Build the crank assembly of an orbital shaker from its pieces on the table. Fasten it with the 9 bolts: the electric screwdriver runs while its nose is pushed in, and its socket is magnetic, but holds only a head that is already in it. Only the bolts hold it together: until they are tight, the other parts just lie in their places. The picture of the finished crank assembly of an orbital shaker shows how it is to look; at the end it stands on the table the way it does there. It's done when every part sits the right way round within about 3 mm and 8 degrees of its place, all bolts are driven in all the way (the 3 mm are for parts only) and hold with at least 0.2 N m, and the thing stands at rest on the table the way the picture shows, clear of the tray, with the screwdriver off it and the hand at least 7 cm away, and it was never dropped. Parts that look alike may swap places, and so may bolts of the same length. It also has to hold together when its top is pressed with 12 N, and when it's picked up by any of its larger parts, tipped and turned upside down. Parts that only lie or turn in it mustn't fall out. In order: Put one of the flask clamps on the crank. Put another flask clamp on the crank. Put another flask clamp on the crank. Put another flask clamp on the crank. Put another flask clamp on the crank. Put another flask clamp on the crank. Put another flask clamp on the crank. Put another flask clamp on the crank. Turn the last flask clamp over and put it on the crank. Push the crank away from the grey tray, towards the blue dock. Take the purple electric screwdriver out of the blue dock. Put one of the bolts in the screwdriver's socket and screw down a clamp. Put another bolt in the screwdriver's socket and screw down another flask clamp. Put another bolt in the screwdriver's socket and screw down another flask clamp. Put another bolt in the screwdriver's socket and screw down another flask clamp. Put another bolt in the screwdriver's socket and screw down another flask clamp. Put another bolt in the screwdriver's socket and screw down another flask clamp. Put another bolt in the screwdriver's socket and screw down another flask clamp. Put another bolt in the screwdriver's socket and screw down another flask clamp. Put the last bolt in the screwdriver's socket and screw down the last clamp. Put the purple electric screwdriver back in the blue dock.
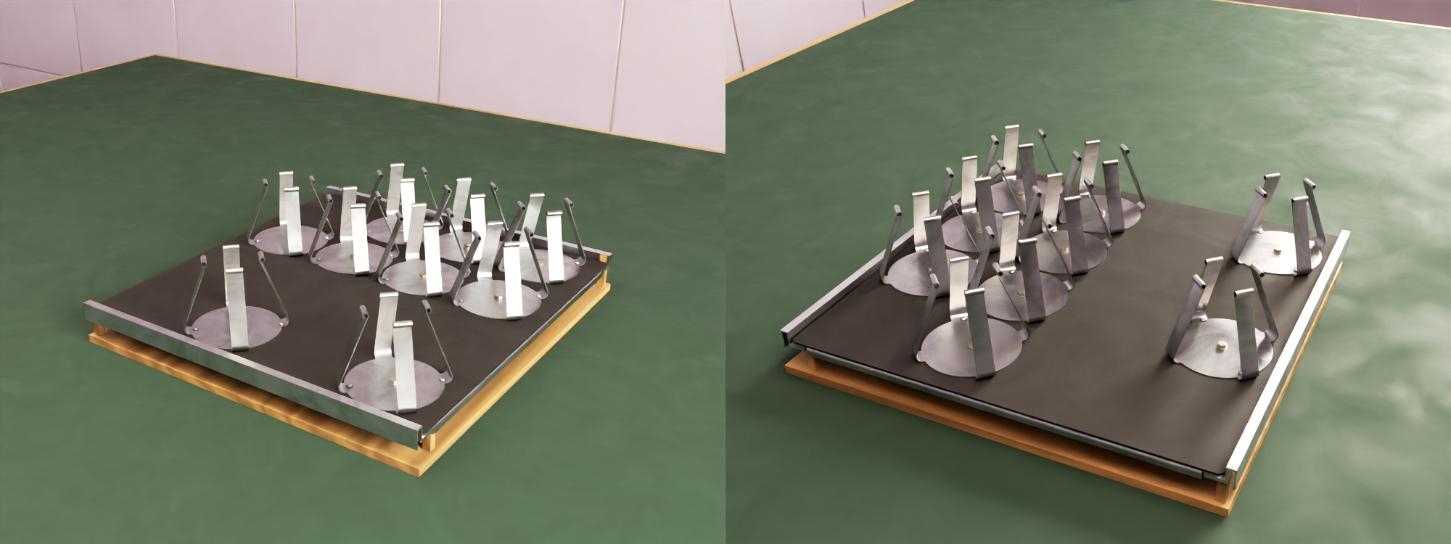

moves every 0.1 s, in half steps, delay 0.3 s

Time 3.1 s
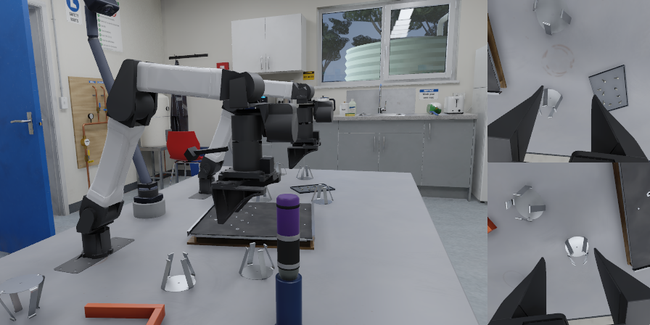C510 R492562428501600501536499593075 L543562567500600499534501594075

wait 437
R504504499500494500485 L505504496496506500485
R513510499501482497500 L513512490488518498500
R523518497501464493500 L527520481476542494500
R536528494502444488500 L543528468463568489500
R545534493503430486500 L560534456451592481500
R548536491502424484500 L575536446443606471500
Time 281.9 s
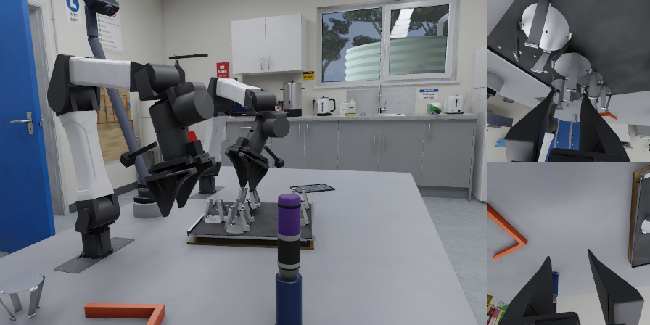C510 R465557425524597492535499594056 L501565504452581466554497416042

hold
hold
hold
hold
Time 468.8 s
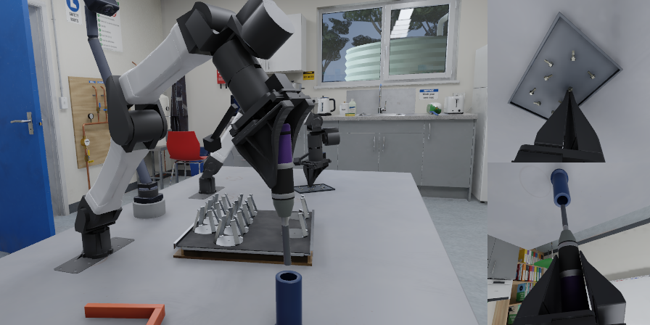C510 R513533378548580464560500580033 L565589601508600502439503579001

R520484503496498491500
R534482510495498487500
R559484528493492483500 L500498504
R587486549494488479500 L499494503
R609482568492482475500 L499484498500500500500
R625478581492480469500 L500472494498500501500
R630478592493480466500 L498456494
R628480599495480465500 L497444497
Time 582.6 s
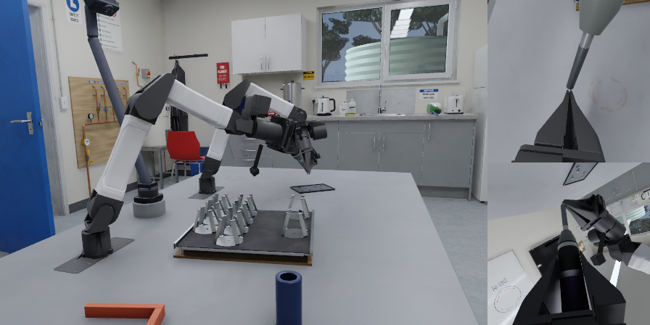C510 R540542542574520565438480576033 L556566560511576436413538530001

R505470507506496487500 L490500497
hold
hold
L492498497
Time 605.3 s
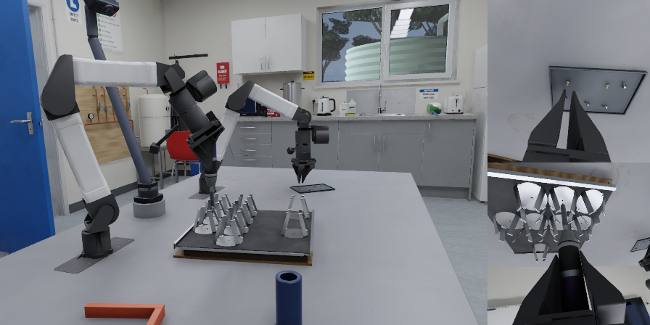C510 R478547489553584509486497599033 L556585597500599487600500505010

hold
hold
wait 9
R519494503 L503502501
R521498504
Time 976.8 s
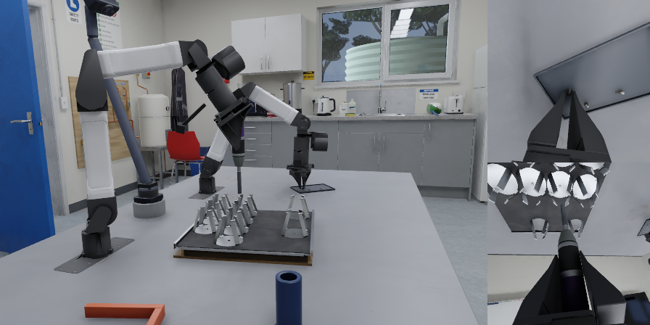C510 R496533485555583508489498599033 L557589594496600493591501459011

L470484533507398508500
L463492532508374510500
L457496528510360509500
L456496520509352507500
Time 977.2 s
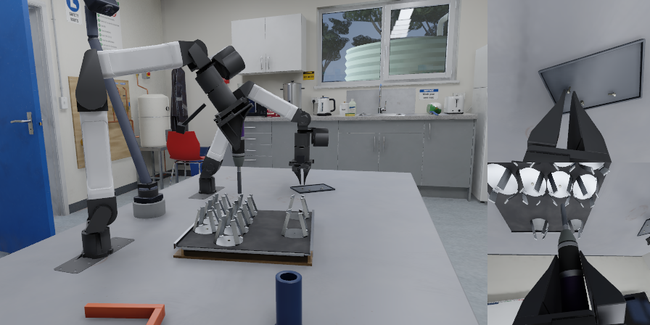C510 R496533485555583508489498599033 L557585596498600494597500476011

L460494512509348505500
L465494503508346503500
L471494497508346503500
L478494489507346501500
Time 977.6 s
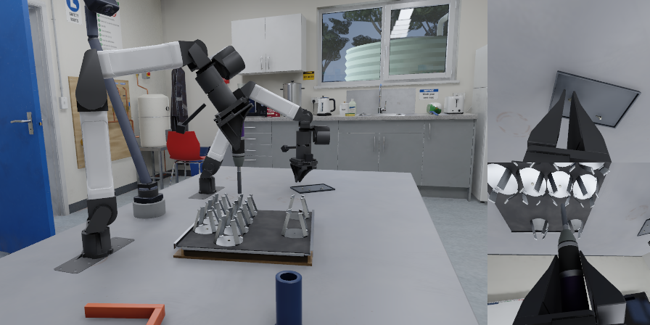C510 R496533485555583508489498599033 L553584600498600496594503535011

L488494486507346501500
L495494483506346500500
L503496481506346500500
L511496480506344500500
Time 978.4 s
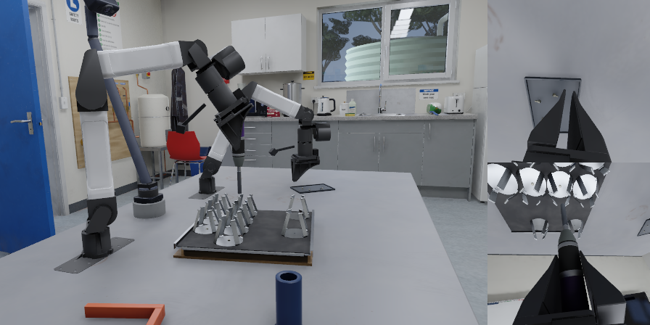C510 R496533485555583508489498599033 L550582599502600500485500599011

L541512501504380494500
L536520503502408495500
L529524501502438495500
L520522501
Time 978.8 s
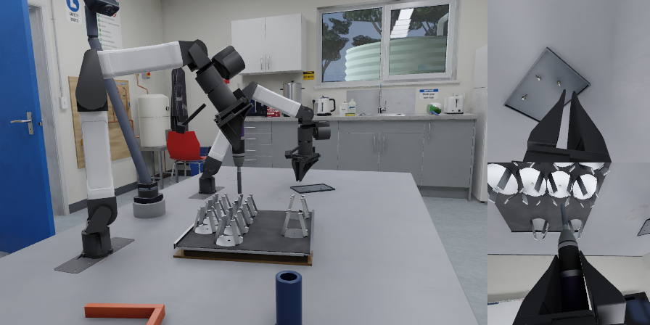C510 R496533485555583508489498599033 L554582598503600503427500568011

L513514501
hold
hold
hold
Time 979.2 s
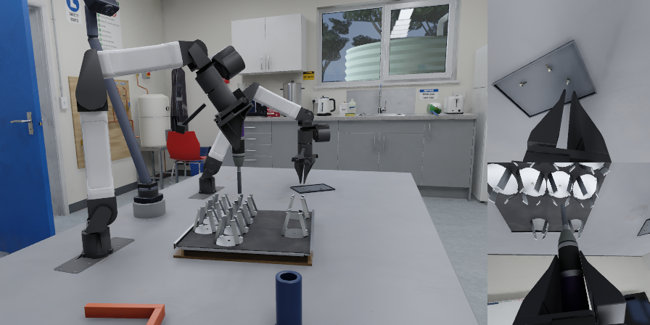C510 R496533485555583508489498599033 L557585598503600505410500543011

hold
hold
hold
hold
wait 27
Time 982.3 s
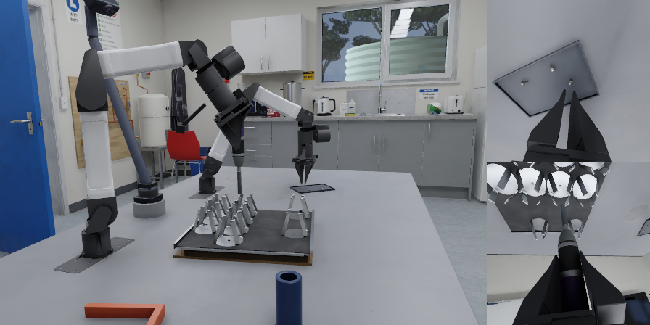C510 R497533485555583508489498599033 L558585598503600505409501541011

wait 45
L503504501
L504508499
L503514497
L502518495
L502520495
hold
L506510498
hold
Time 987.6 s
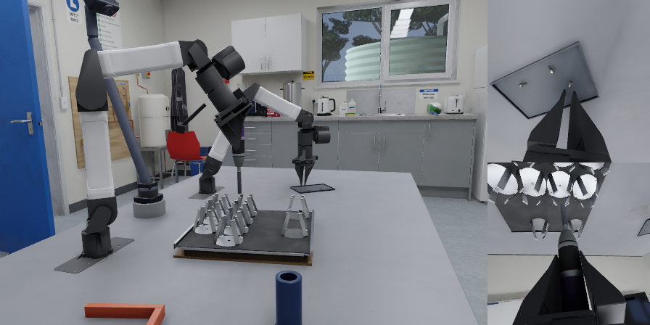C510 R497533485555583508489498599033 L558586597503600505409501541011

hold
hold
hold
hold
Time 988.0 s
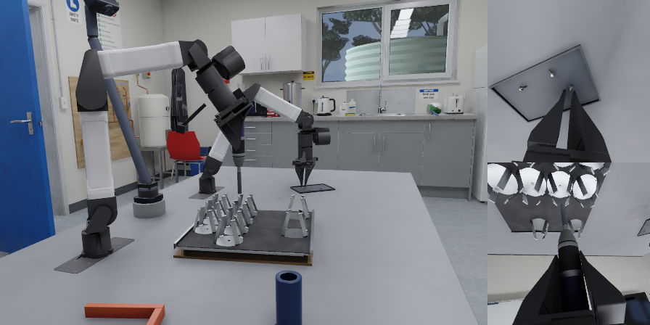C510 R497533485555583508489498599033 L558587596504600505409501541011

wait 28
L500508504
L500510506
L500512506
L501510504
L501510504
L501510504
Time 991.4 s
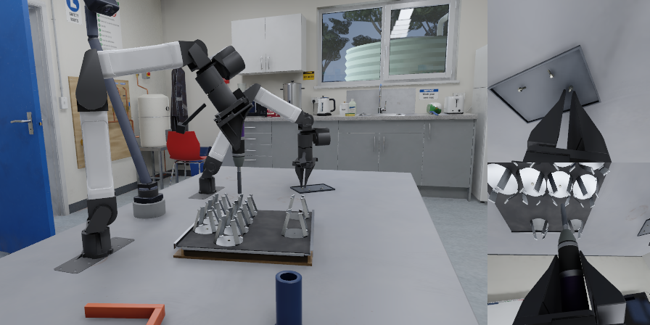C510 R497533485555583508489498599033 L558588597503600505408501540011

hold
hold
L503504501
L501502502
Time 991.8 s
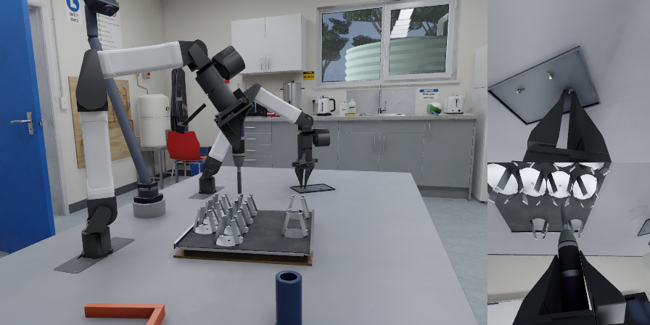C510 R497533485555583508489498599033 L557589597503600505408501540011

hold
L501502502502498499489
hold
hold
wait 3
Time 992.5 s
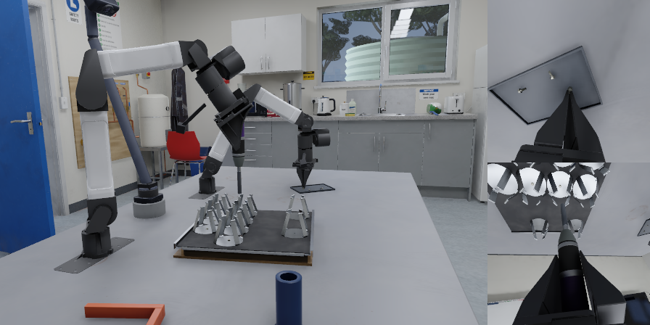C510 R497533485555583508489498599033 L558589597504600505408502540001

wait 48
R515494511504496494500
R527498524507494491500
R549500543511492485500 L497500503
R578500561516490474500 L496496501
R603498579521488466500 L497486499501500502500
R622492593526486457500 L496476495498500501500
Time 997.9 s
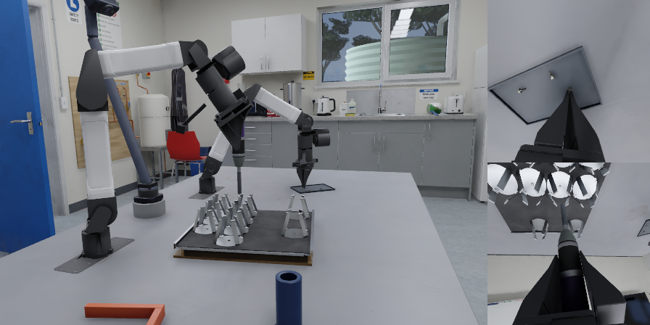C510 R497534485554583509488498599033 L558589597504600505408502540001

R632488609533482452500 L497464488493500499500
R636484620535480447500 L497454477488498496500
R632480630538478444500 L501454454475498493500
R624474638541476441500 L505460427459496489500
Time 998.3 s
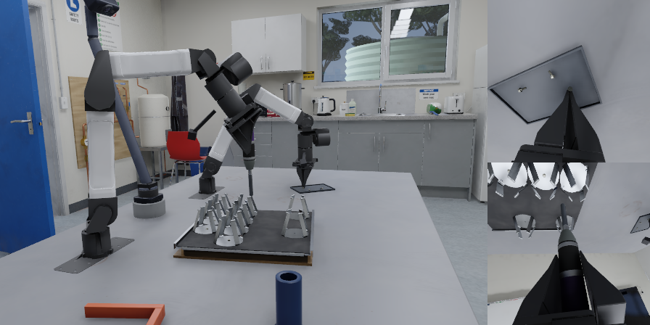C510 R505537493559580515484493598033 L558588596504600505408502540001

R617466643542474438500 L506466396438496484500
R612456645546474436500 L506464370418496477500
R603450650549470433500 L508450354405498473500
R592446653550468432500 L512428348397500468500
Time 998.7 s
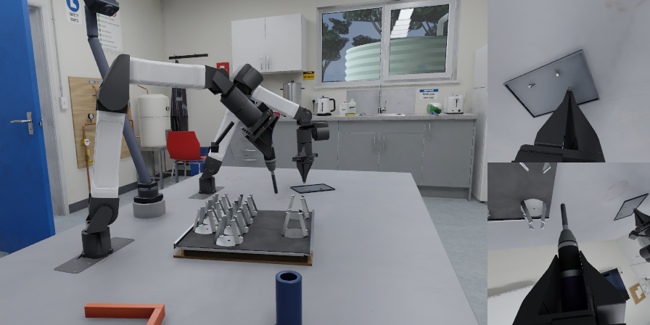C510 R519541508568567530474485595033 L558582593508600498408508539001

R577444644549470435500 L515418365406502471500
R563442624545474441500 L511418392423502475500
R551436594538482450500 L506430424445502481500
R542432563529490460500 L502448452466500490500
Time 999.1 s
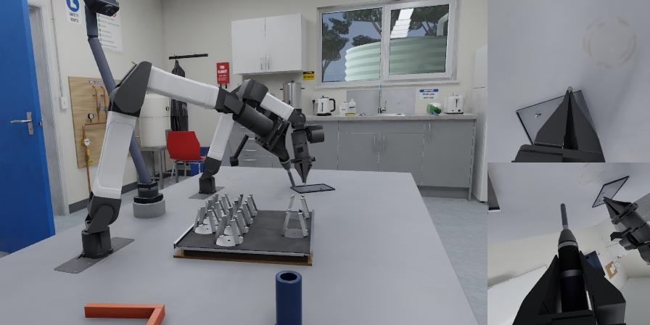C510 R531545526575547547459477588033 L556579576514592463409527532001

R535434540524496469500 L501466471
R527438524
R519444516515500479500
hold
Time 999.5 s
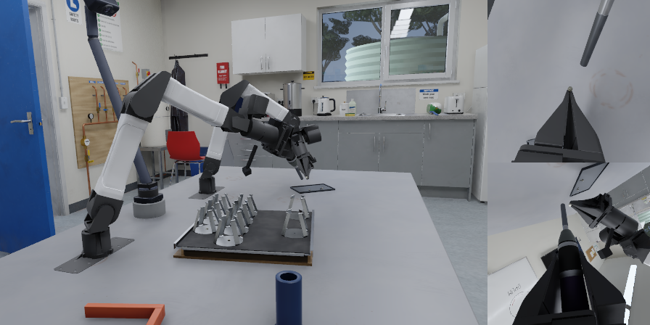C510 R537545540576528559446474580033 L556570563521575437413543522001

hold
hold
hold
hold
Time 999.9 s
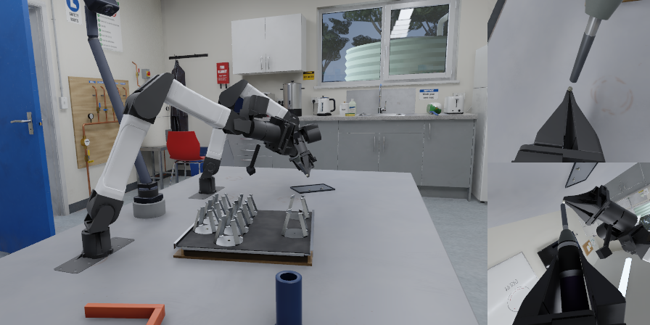C510 R539543542577522560445474579033 L556569561521573435413544521001

R510460509
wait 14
L501494497
hold
hold
hold
hold
hold
hold
hold
hold
hold
hold
hold
hold
L500492496
L501490493
L500486489
L500486489
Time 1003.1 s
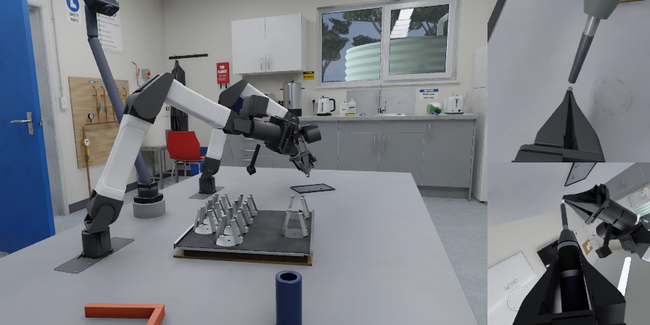C510 R539543542577522560445474579033 L556569561521573435413544520001

hold
hold
hold
hold
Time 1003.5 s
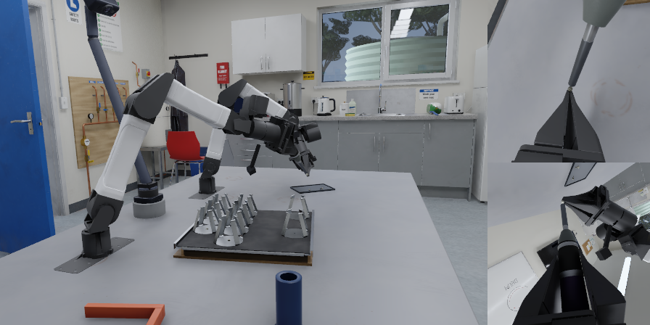C510 R539543542577522560445474579033 L555567560521572434413544521001

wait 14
L500492494
L497488493
L496488491
L497490493
R510462509510500487500 L497490493496500501500
R510466509509500490500 L495488493493500503500
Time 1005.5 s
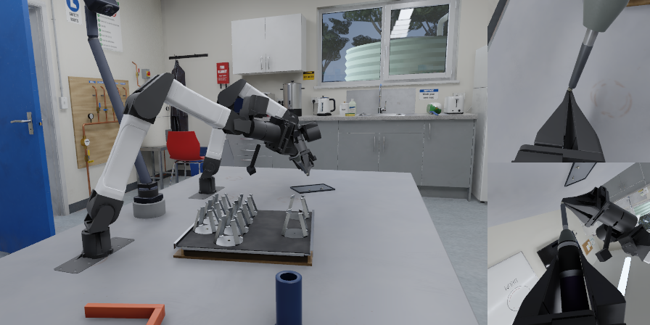C510 R539543542577522560445474579033 L555567560521572434413545521001

R507472508507500491500 L492484490490502502500
R506478509506498493500 L490482487488502503500
R505484507504496494500 L488478486489506504500
R504486505501494493500 L484476483488508507500
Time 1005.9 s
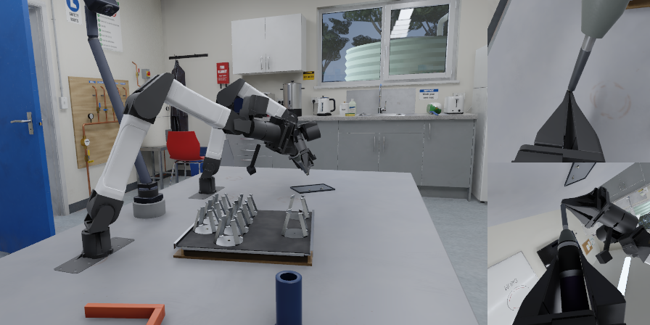C510 R540542542577521560445474579033 L555566559522572434413545520001

R503486507501492491500 L484474483491512510500
R501490508498490490500 L483480483492514512500
R501492508496488489500 L479482485493516514500
R499492509496488489500 L477484486493516516500
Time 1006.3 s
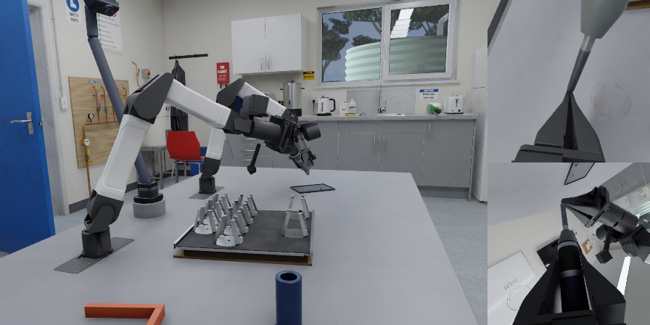C510 R540542542577521561445474579033 L555565559522572434413545520001

R499492509496488489500 L477486486495516515500
R499492509496488489500 L477486486495516515500
L477486486
R501492508499490492500 L477486486492510512500
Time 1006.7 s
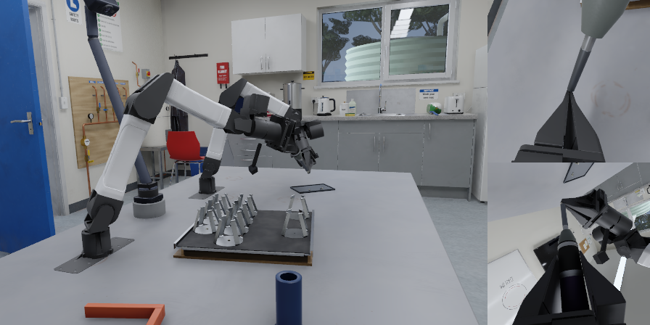C510 R540541542576520562442477578033 L556565559517574435413542525001

R504484509501492491500 L481492490495506509500
R506474510504494488500 L487498494498504505500
R506472510506496487500 L490498496498504505500
R506472510 L490498496
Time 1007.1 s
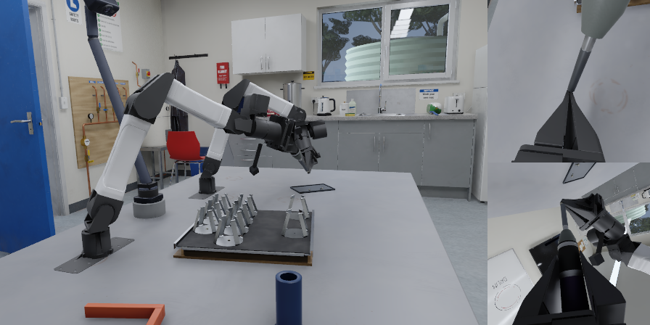C510 R540541542574520564439481577033 L556565559512576436413539530001

hold
hold
hold
hold
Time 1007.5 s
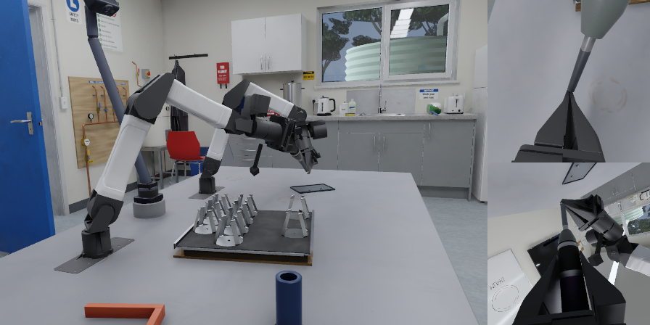C510 R540541542574520565438481576033 L556565559511577437413538531001

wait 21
R507476508504498490500 L487494494
R510488503501500493500 L486492493491504506500
R510496498498502494500 L484490491
R510498494498504494500 L484488491490504508500
R512500491496506495500
R511502489
R510500492
R508494499500502496500
R504488505503500497500 L486486486489502504500
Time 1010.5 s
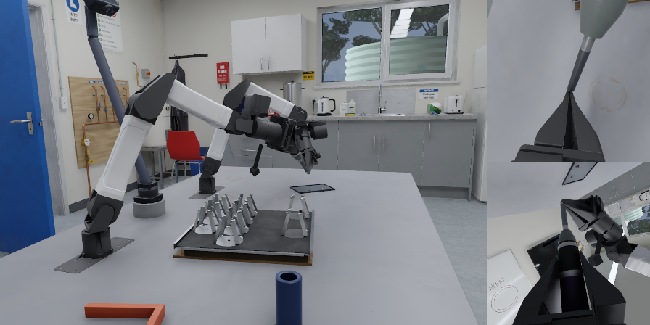C510 R540542542574520565438482576033 L555566559511577437413537531001

R502486510506498498500 L483482483484500504500
R500486511508500499500 L482480481482498503500
R500484511509502501500 L482478481480496499500
R503484507511504500500 L486476482480494497500
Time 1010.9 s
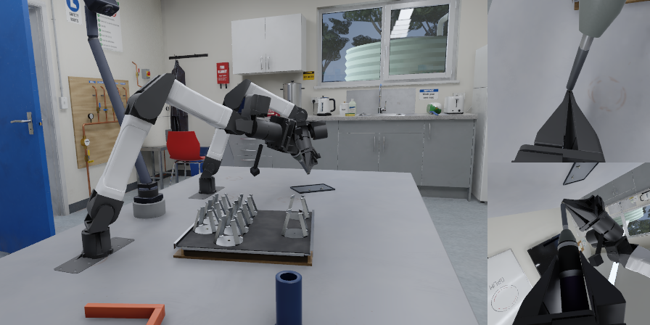C510 R540542542574520564438482577033 L555566559510577437413537531001

R502484506511506500500 L490474480477494496500
R504486505511508500500 L494472479478494498500
hold
R506480504 L497472482482498499500
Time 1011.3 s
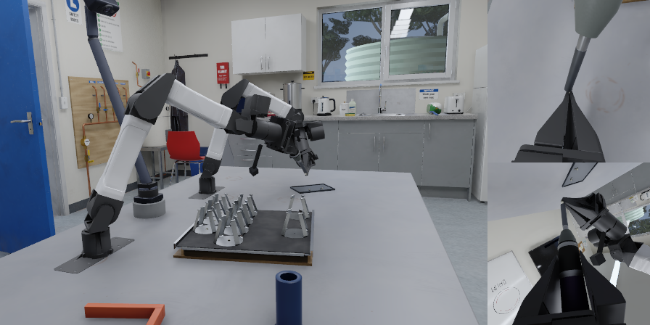C510 R540542543573521565439479576033 L554567559513576437412539528001

R507470506510504492500 L499478487487500499500
R507464506509502490500 L501482491490500497500
R507464506 L501484491
hold
